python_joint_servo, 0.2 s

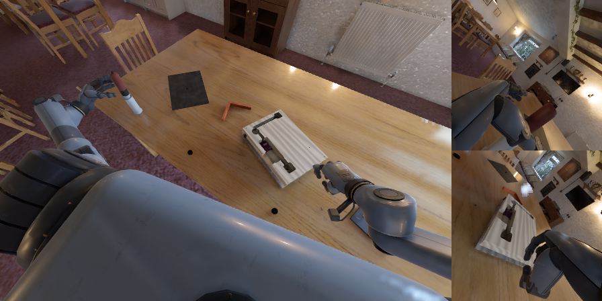R joints 84 103 -142 144 -22 -34 87, 378 -234 127, 16 -15 -98, 85 52 6, 1, tips 17 34 107, 25 59 109, 6 44 75, -13 40 67. L joints 8 42 62 49 98 -70 0, 460 707 174, 76 -64 -7, -64 -76 1, 96, tips 16 13 122, 29 -106 123, 6 -107 125, -18 -107 121. Torso joints 672. Base. Head 21 62. Camera 110 23 648, 44 17 -88, 36 -93 0
right.servo_j([1.467, 1.806, -2.471, 2.514, -0.376, -0.602, 1.515])
right.gripper.move(0.001)
right.move_thumb(0.017, 0.034, 0.107)
right.move_index(0.025, 0.059, 0.109)
right.move_middle(0.006, 0.044, 0.075)
right.move_ring(-0.013, 0.040, 0.067)
left.servo_j([0.131, 0.734, 1.079, 0.856, 1.706, -1.222, -0.007])
left.gripper.move(0.096)
left.move_thumb(0.016, 0.013, 0.122)
left.move_index(0.029, -0.106, 0.123)
left.move_middle(0.006, -0.107, 0.125)
left.move_ring(-0.018, -0.107, 0.121)
torso.move(0.672)
base.move(0.000, 0.000, 0.000)
head.move(0.366, 1.086)

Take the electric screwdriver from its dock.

right.servo_j([1.468, 1.807, -2.471, 2.513, -0.374, -0.598, 1.513])
right.move_index(0.025, 0.058, 0.109)
right.move_middle(0.006, 0.044, 0.074)
right.move_ring(-0.013, 0.041, 0.066)
left.servo_j([0.133, 0.689, 1.058, 0.920, 1.692, -1.188, 0.018])
left.move_ring(-0.018, -0.106, 0.121)
